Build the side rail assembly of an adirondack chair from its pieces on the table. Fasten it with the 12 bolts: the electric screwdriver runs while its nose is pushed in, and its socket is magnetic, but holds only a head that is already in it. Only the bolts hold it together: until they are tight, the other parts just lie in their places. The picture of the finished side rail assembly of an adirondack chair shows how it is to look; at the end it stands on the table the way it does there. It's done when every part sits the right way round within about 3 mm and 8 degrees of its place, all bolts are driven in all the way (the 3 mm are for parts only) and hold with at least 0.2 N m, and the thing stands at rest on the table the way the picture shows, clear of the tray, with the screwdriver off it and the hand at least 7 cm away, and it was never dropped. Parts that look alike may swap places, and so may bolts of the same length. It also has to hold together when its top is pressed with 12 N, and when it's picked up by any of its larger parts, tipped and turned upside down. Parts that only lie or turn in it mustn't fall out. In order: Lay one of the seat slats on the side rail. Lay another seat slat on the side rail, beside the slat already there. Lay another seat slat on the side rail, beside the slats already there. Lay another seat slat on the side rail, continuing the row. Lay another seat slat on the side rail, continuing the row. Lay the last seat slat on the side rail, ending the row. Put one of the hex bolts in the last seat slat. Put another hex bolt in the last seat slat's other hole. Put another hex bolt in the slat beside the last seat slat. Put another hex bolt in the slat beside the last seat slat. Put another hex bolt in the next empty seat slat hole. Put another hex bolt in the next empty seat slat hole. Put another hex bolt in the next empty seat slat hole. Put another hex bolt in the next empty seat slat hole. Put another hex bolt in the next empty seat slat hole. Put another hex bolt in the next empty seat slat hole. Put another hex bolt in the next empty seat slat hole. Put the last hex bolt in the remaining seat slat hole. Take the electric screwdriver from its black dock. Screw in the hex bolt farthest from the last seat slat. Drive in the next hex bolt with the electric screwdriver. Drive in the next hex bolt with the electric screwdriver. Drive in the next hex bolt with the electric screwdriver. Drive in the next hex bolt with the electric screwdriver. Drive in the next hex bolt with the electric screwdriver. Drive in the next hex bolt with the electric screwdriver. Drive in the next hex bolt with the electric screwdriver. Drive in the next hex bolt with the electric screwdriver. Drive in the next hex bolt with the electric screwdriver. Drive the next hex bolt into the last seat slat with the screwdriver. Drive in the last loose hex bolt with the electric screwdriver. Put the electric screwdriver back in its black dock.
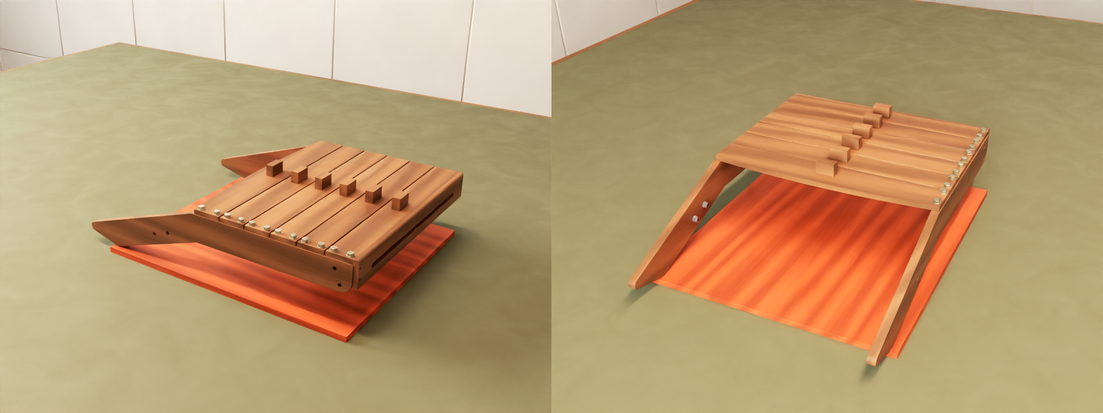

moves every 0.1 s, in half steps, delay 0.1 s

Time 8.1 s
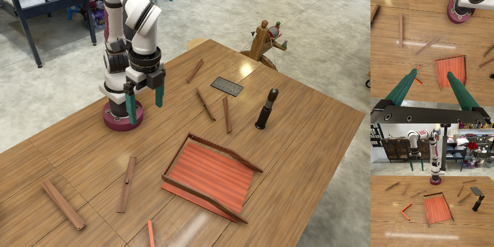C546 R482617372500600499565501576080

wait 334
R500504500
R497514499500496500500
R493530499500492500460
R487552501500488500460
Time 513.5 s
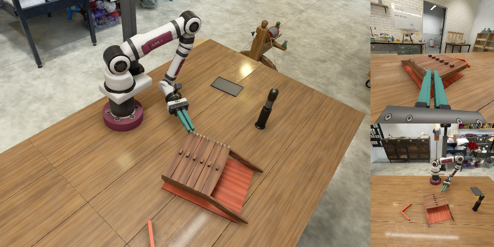C546 R519683421542512410410501457006

hold
hold
hold
hold
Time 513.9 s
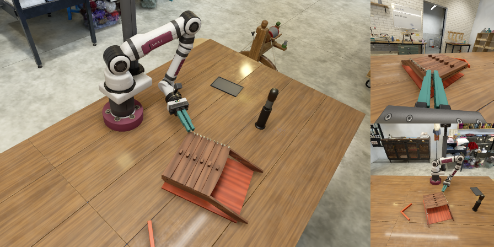C546 R519683421542512410410501457006

hold
hold
R500502500
R500504500
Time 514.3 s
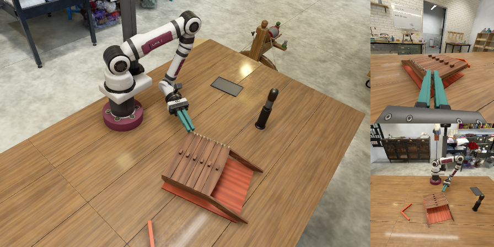C546 R519683421542512410410501457006

R500504500
R500504500
hold
hold
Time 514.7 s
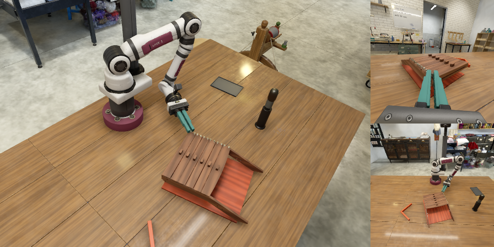C546 R519684421542512410410501457006

hold
hold
hold
hold
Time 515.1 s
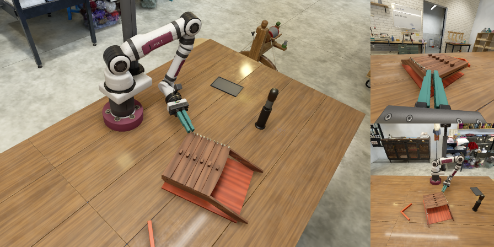C546 R519684421542512410410501457006

hold
R500500500500500500514
R500500500500500500504
hold
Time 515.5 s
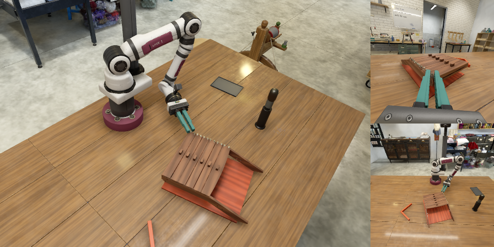C546 R519684421542512410410501457010

hold
hold
hold
hold
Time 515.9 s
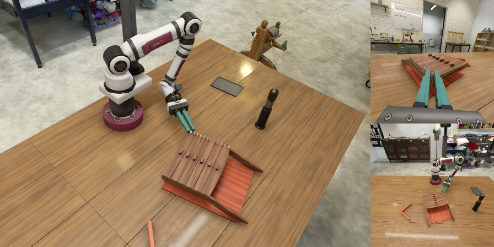C546 R519684421542512410410501457010

hold
hold
hold
hold
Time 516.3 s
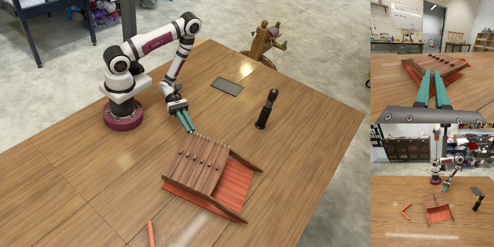C546 R519684421542512410410501457010

hold
hold
hold
hold
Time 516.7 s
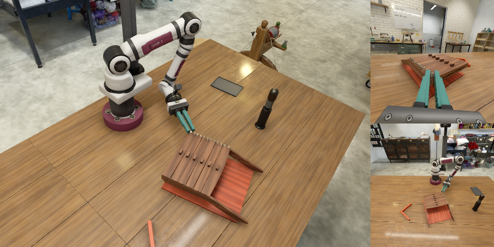C546 R519684421542512410410501457010

hold
hold
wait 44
R499498503
R498494508
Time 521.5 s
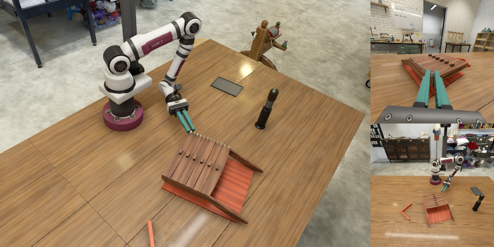C546 R519684421542512410410501457010

R501486513502502496500
R504478519506506490540
R518472527513512479540
R534468531521520465540
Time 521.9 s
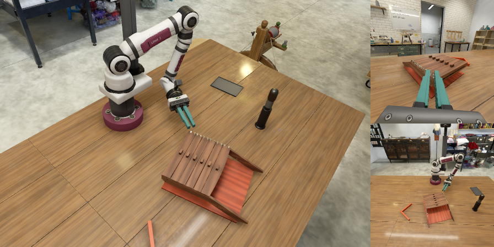C546 R520680424540513410409507460010

R550470531529526454540
R563478533533530445528
R568482535535534441500
R570486534538534437500
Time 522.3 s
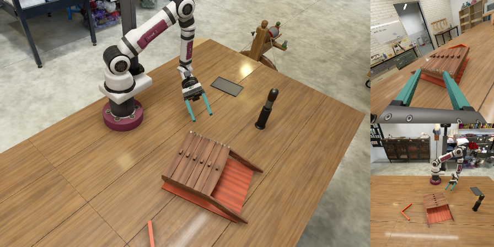C546 R532674431527522406413547486058

R572486533538534437500
R574486534538534437500
R574486534538532437500
R574486534538532437500
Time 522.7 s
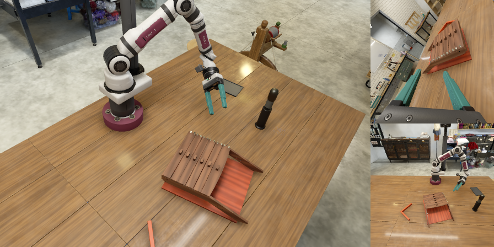C546 R547670439516539409445580525058

R573486535538534437500
R573486535538534437500
R573488535538532437500
R572488533538532437500
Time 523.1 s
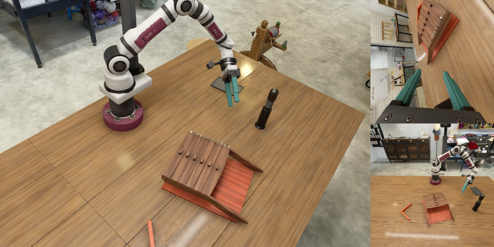C546 R562667446516557419495582557058

R572488533540534436500
R574488534540534436500
R574488534538534437500
R572488533538532437500
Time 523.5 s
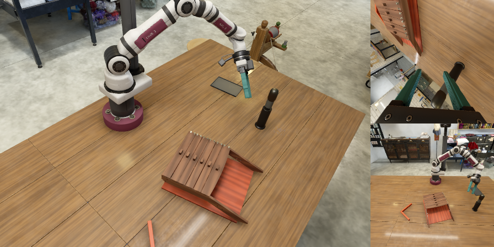C546 R578664453526569432545553571058

R566490531536530443500
R557492527531526450500
R543494519524520461500
R528498514515512473500
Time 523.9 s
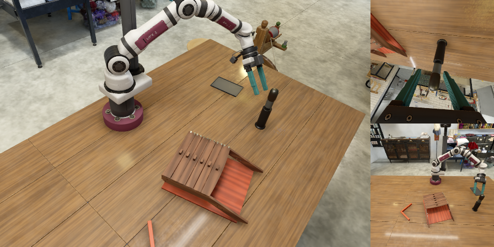C546 R589662459539571441573516567058

R516500507508506486500
hold
hold
hold
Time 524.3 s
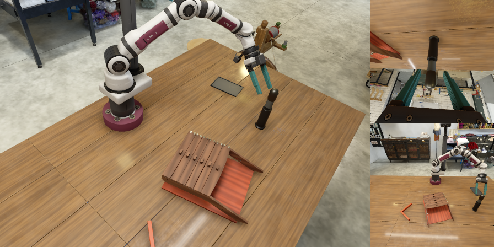C546 R593662461544570444578501563058

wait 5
R502502499
R504508495
R507514489
R512524481
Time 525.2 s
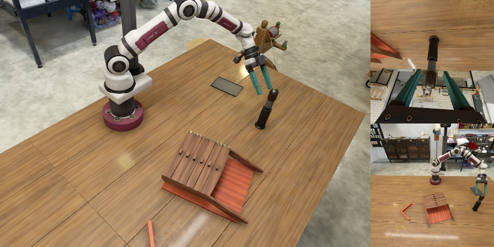C546 R594662460544570444578502563058

R518532476
R521536472
R521536472
R517530477
